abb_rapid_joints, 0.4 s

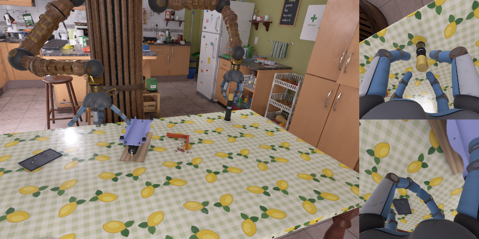R joints 64 47 -106 113 44 -95 69, 528 -188 884, 0 0 -100, 97 -25 0, 0, tips 0 -10 156, 140 0 162, 0 6 154, -137 0 165. L joints 91 96 -131 106 84 -49 -55, 416 652 937, 0 0 -100, -34 94 0, 73, tips 0 49 178, 43 0 178, 0 -43 178, -43 0 177. Torso joints 498. Base. Camera 1577 -231 1394, -83 37 -42, 38 92 6
T_ROB_R: MoveAbsJ [63.6,46.7,-105.8,113.4,44.4,-94.6,68.6], vmax, fine, tool0;
T_ROB_R: g_MoveTo 0.0;
T_ROB_R: Set_thumb [0.0,-9.7,156.4];
T_ROB_R: Set_index [140.0,-0.3,161.9];
T_ROB_R: Set_middle [0.1,6.4,153.8];
T_ROB_R: Set_ring [-136.7,0.1,165.5];
T_ROB_L: MoveAbsJ [91.1,95.9,-130.7,105.8,84.2,-49.4,-55.2], vmax, fine, tool0;
T_ROB_L: g_MoveTo 72.7;
T_ROB_L: Set_thumb [0.0,49.5,177.7];
T_ROB_L: Set_index [43.1,-0.3,177.6];
T_ROB_L: Set_middle [0.3,-42.9,177.7];
T_ROB_L: Set_ring [-42.9,0.2,177.4];
Set_torso [497.6];
Set_base [0.0,0.0,0.0];

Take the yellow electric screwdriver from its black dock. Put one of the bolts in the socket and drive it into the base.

T_ROB_R: MoveAbsJ [70.0,53.2,-108.9,108.9,49.3,-86.9,50.1], vmax, fine, tool0;
T_ROB_R: g_MoveTo 13.0;
T_ROB_R: Set_thumb [0.0,-16.3,163.2];
T_ROB_R: Set_index [144.5,-0.3,159.0];
T_ROB_R: Set_middle [0.1,16.3,162.7];
T_ROB_R: Set_ring [-141.8,0.1,161.2];
T_ROB_L: MoveAbsJ [90.9,95.2,-131.0,105.2,83.7,-49.1,-55.1], vmax, fine, tool0;
T_ROB_L: g_MoveTo 76.1;
T_ROB_L: Set_thumb [0.0,47.8,178.7];
T_ROB_L: Set_index [49.4,0.1,178.9];
T_ROB_L: Set_middle [0.3,-47.8,179.0];
T_ROB_L: Set_ring [-47.8,0.2,178.7];
